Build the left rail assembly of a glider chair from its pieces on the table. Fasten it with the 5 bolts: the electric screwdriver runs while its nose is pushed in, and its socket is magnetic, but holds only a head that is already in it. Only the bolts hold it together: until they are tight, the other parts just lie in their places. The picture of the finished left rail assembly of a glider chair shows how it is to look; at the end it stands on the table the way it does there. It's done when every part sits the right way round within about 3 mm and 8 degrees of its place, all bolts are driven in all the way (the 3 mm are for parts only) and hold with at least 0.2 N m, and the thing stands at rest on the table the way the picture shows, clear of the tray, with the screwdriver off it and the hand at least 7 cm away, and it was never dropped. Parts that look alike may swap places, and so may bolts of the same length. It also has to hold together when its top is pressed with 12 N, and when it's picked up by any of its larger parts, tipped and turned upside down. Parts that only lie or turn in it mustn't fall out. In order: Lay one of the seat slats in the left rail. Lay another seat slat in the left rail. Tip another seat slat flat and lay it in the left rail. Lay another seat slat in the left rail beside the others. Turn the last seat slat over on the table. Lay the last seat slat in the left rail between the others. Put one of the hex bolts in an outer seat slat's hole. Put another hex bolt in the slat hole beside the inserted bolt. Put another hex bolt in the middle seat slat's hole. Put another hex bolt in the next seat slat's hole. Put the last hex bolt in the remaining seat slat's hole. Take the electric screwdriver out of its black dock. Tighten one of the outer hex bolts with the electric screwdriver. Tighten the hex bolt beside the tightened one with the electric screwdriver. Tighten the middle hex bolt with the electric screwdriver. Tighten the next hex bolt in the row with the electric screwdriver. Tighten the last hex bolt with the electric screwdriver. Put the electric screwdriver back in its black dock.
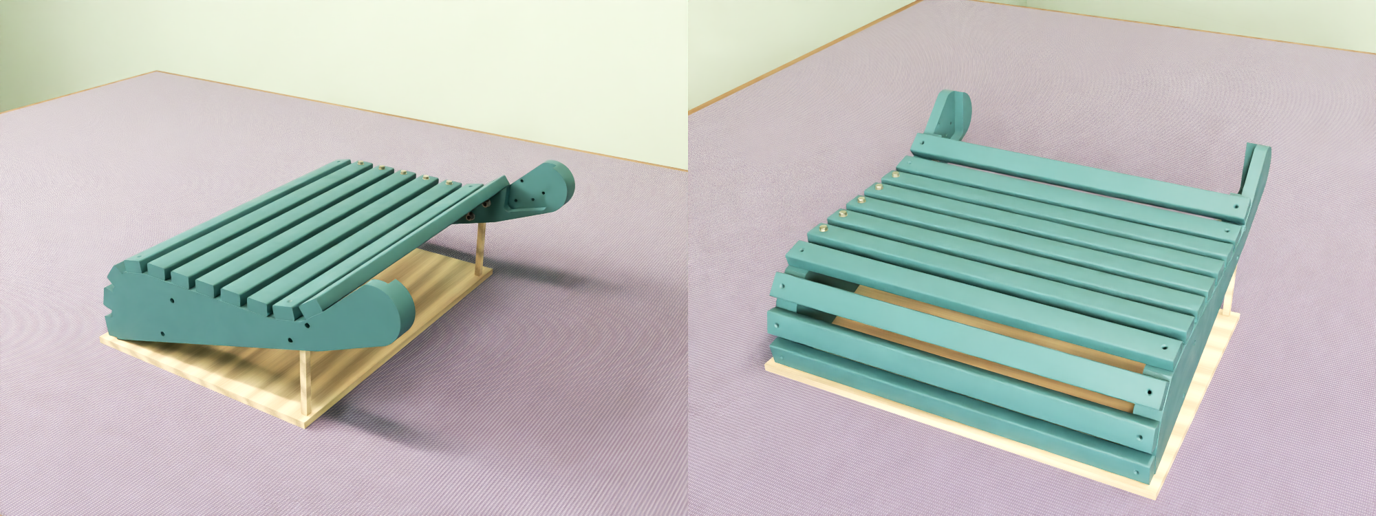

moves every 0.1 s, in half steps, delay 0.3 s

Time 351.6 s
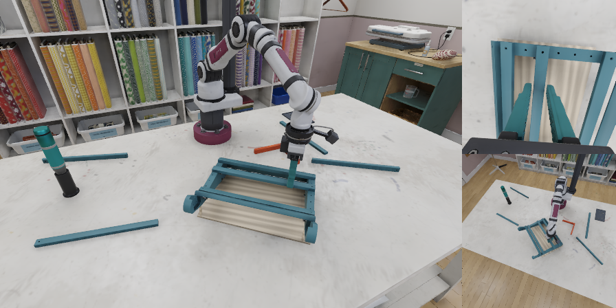C534 R543619386501600503469503405025

R472460479500494500500
R453454464500492500500
R434454454500490500500
R422458449501486502500
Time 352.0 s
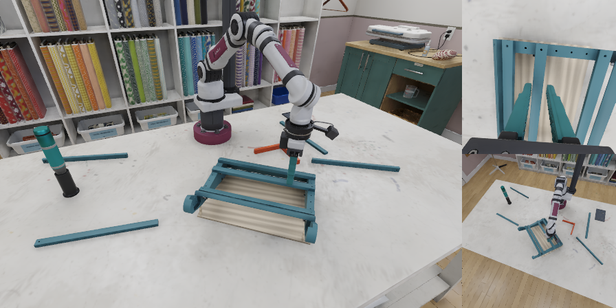C534 R541615386501600503470503405027

R413464449499486503500
R410470451499486503500
R405478456501486502500
R401484460501486502500
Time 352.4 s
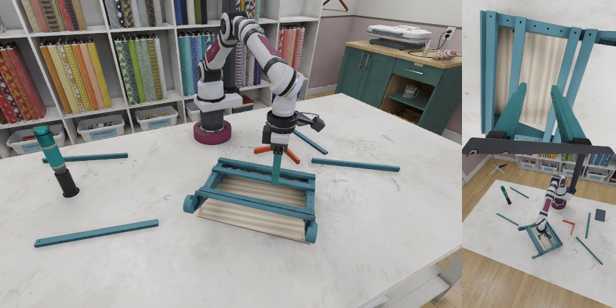C534 R527605376501600503479503402041

R400490463499486503500
R400496466499486503500
R394502473499488503500
R393504478498488501500
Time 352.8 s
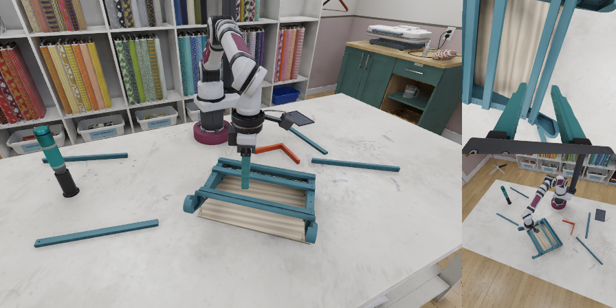C534 R506600366501600503489503401041

R393508483500486500500
R394512489501486502500
R395516495499486503500
R394520498499488503500
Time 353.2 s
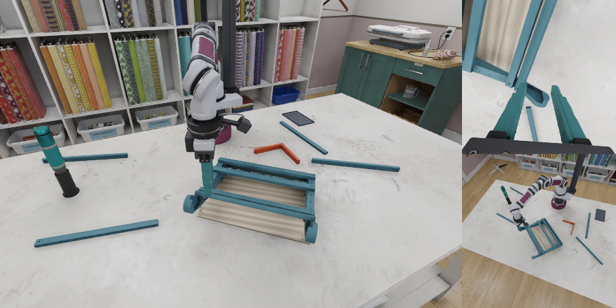C534 R483601361500600503499503400041

R397526503501488502500
R400530509501488502500
R400534513501488502500
R403536514499488503500
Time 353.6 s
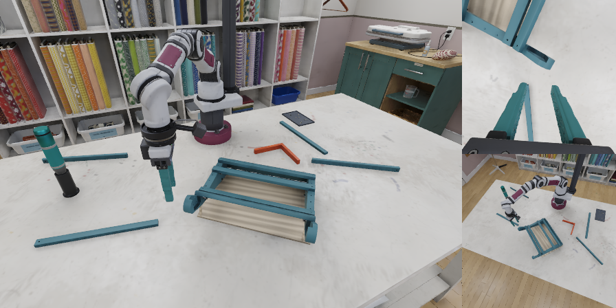C534 R461604360500600503509503400041

R418532513498490501500
R438524511500492500500
R456516508
R473510505499498503500
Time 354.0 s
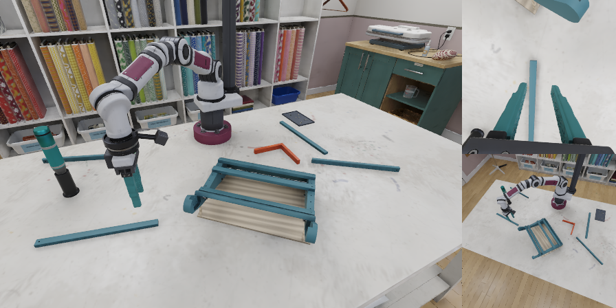C534 R440612362499600503518503402041

R489506501
hold
R500500500
hold
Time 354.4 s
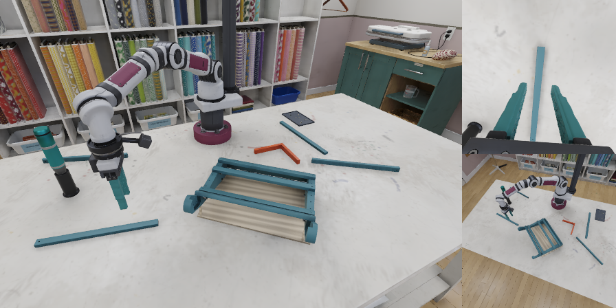C534 R432615364499600503521503402041

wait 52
R500502500500500500492
R500510500
R500524500
R499544498
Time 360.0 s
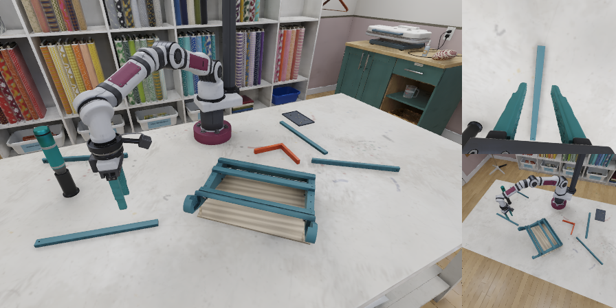C534 R432615364499600503521503402041

R499560498
R497568499
R496568500499498498500
R498560501
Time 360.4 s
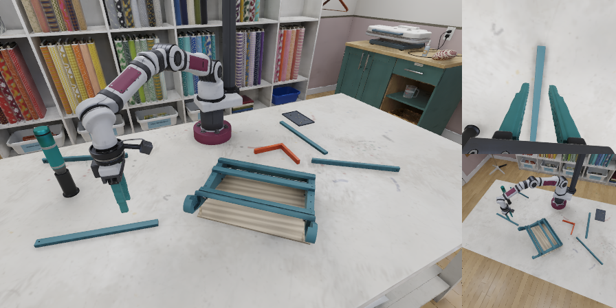C534 R432620364499600503521503402033

R500546500
R502532499
R502520499
hold
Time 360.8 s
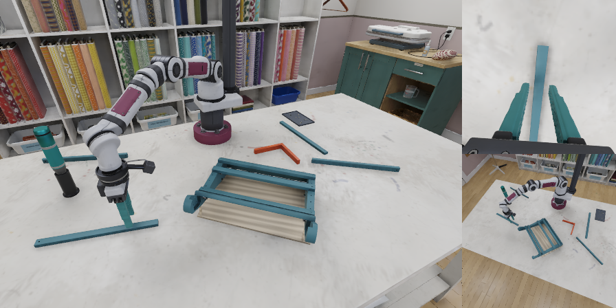C534 R431635364500600503522503402033

R500502500
hold
hold
R500500500500500500468
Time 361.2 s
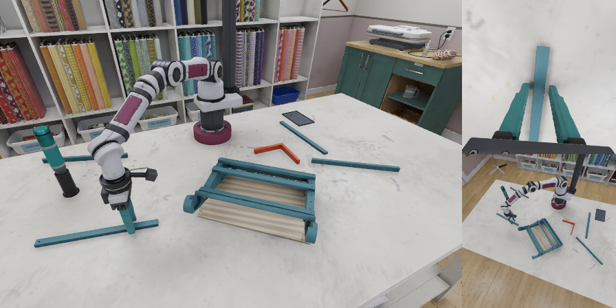C534 R431639364500600503522503402033

hold
hold
hold
hold
hold
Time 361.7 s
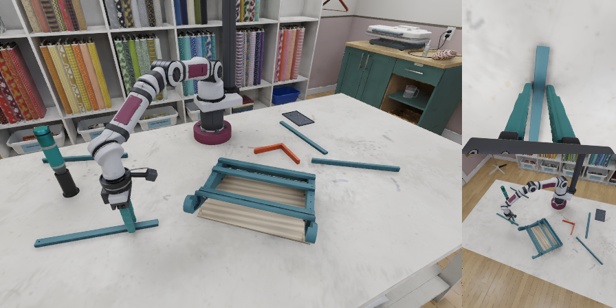C534 R431639364500600503522503402019

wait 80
R500492500
R499482498
R505462497500492500500
R519436497500480500500
R535422497501466502500
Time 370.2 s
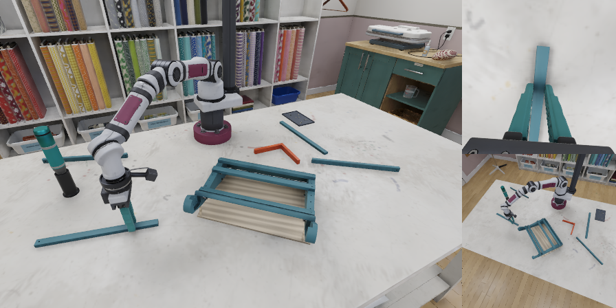C534 R431639364500600503522503402019

R548416497501454502500
R555418500500446500500
R556422503502444499500
R557430505502444499500
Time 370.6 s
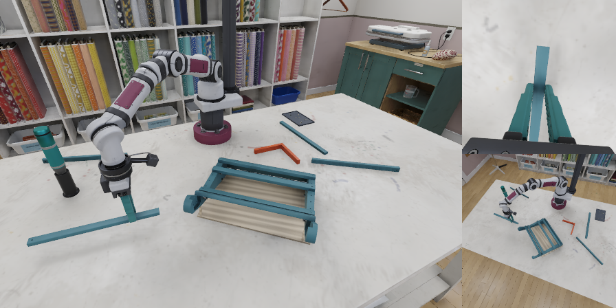C534 R435627363499600502535502407019

R557438505502444499500
R556446506502444499500
R556452506500444500500
R557458508500442500500
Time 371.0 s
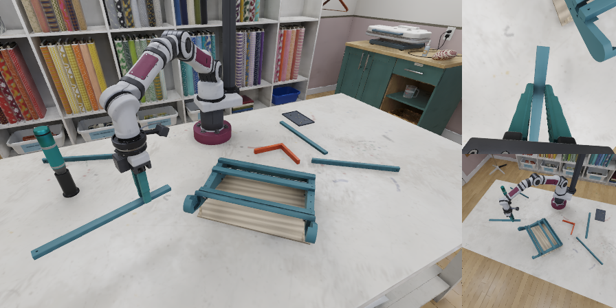C534 R447610363498600501570502428019

R554464512501442502500
R552472515502444499500
R550478516502444499500
R551482518500444500500
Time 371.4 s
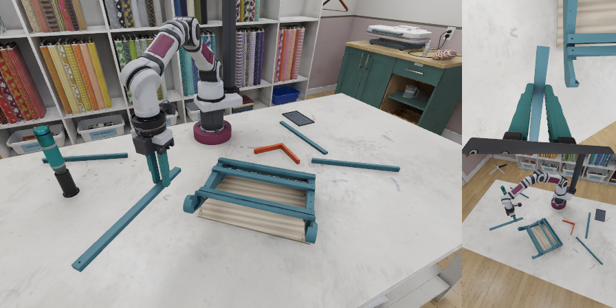C534 R460600365497600500593502464019

R552486520500446500500
R550492521502446499500
R549498523502444499500
R549504523500444500500
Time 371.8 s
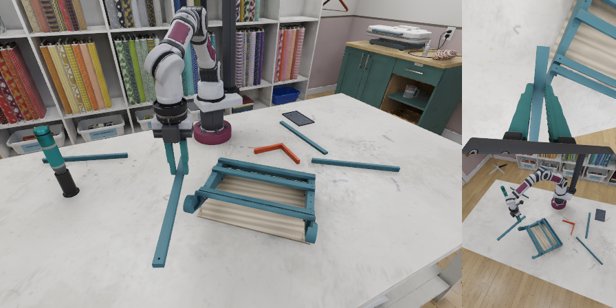C534 R471595369497600499600503506019

R548512526500444500500
R547518527500444500500
R545526528500446500500
R546532530502446499500
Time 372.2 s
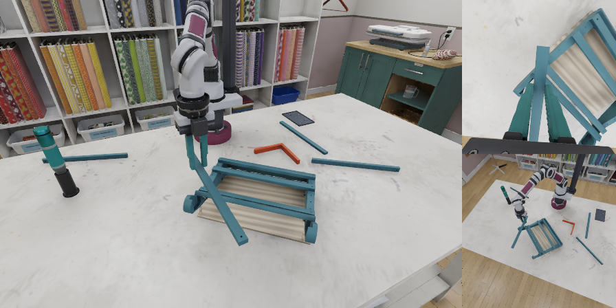C534 R482594374498600498589503546019

R545538533501444497500
R538544532499448498500
R531550531500454500500
R523546522502468499500
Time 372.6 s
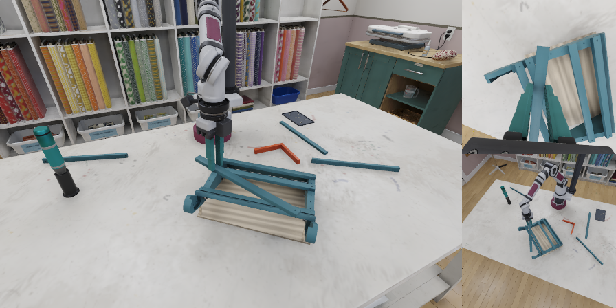C534 R492600380498600498562503579019

R509536509502486499500
R504522503499496498500
R500508500
hold
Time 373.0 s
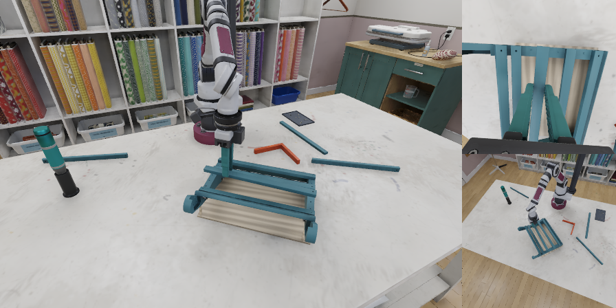C534 R498610386499600498532502595019

hold
R500500500
hold
hold
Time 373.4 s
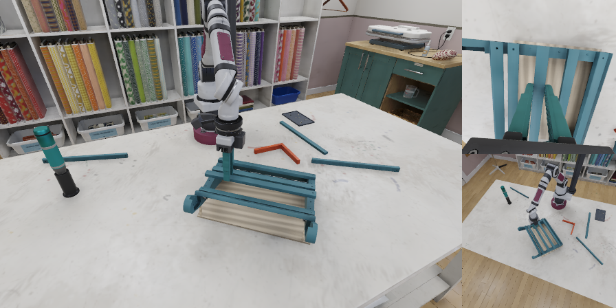C534 R499613387500600497530502595019

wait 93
R500506500
R501514502
R501518502
R501518502
R501516502
R501512502
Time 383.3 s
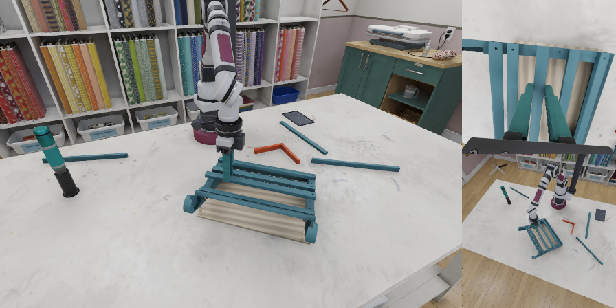C534 R499614387500600497530503595019

R500506500
hold
hold
hold
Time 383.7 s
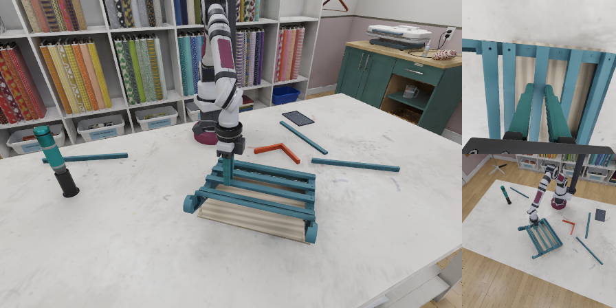C534 R499618387500600498530502595019

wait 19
R500500500
R500502500
R501504502
hold
hold
R500500500500500500514
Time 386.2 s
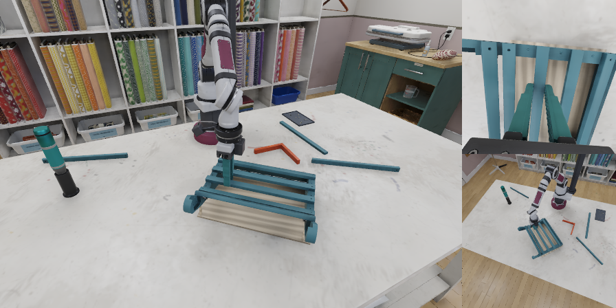C534 R499618387500600497530503595019

R500502500500500500506
hold
hold
hold
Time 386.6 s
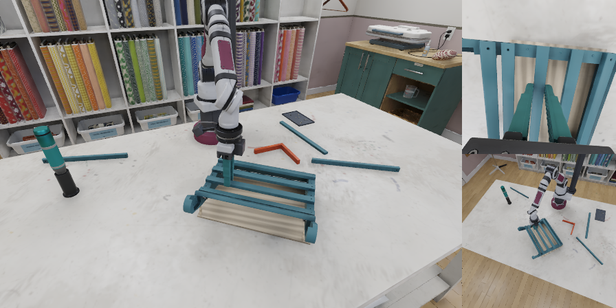C534 R499619387500600497530503595020

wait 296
R500498500
R502488499
R508476498500500500516
R531464499500498500500
R556456499
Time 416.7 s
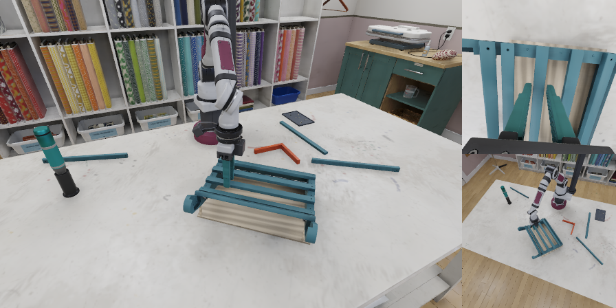C534 R499619387500600497530503595025

R578460501500498500500
R591468505
R600478512501496497500
R602486520
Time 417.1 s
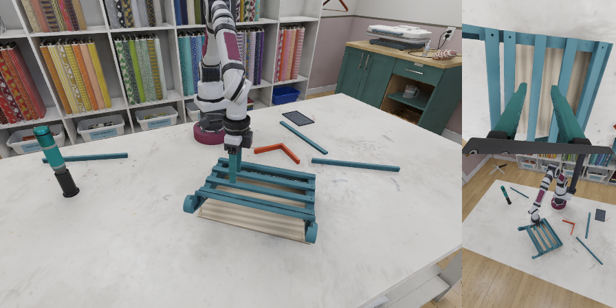C534 R505612387500600497530503595041

R602496529500496500500
R601502536
R601504539501498497500
R598508542501498497500
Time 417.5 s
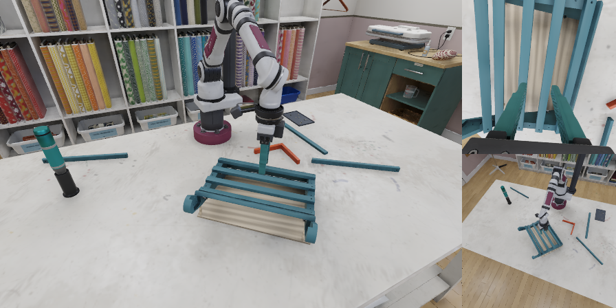C534 R526606389500600497527503596041

R595516546501496497500
R594520547501496497500
R591526551501496497500
R587530555
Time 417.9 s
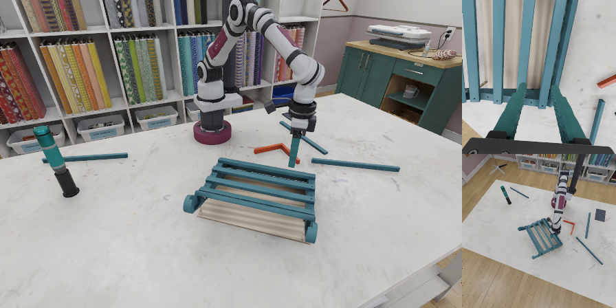C534 R547607398499600497526503597041

R583532560501498497500
R577536563501498497500
R572540566501496497500
R568542570
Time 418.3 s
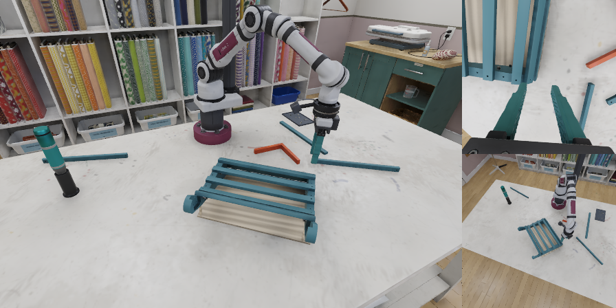C534 R567612409499600497523503597041

R564546572501498497500
R560548568501498497500
R549544557502498499500
R536538546502498499500
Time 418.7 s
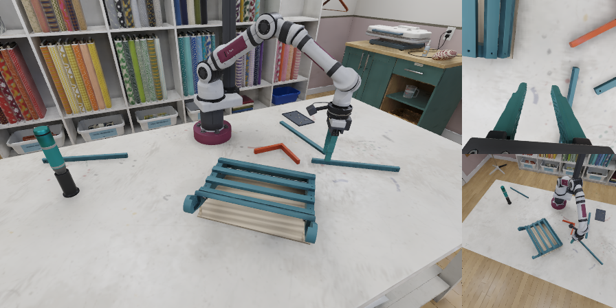C534 R582620423499600497521503598041

R524528532
R514518522
hold
R502502504
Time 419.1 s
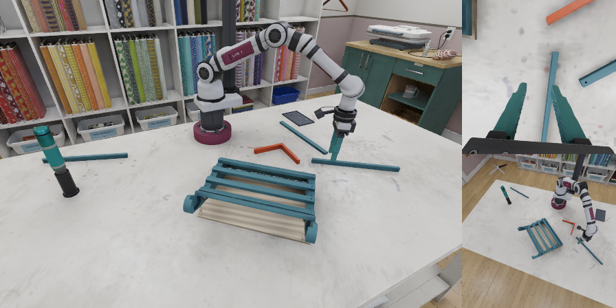C534 R593629435499600497520503598041

hold
hold
hold
hold
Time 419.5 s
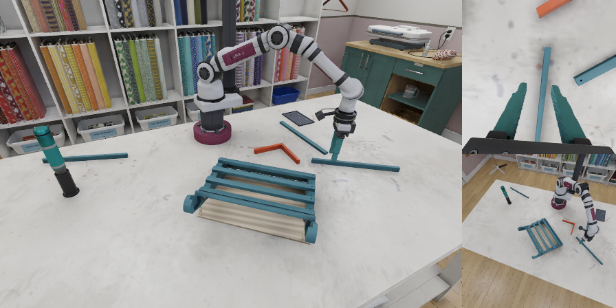C534 R595631438500600498520502598041

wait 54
R504502500
R512504498
R527510495
R544518492
R545524491
R535524493499498498500
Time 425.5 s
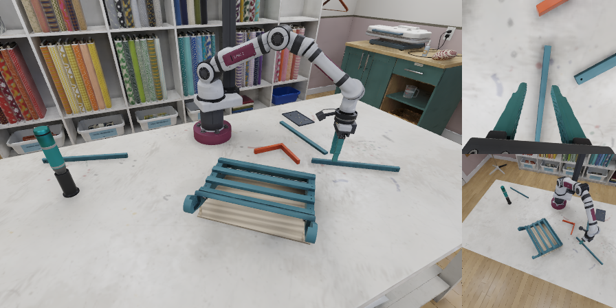C534 R596631438500600498520502598041

R521520493
R511518494499500498500
R504512495
R500506496
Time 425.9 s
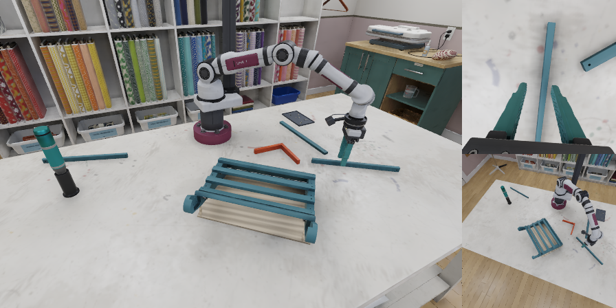C534 R604636437499600498519502598041

R499500494
R501496493
R500496491
R499498489
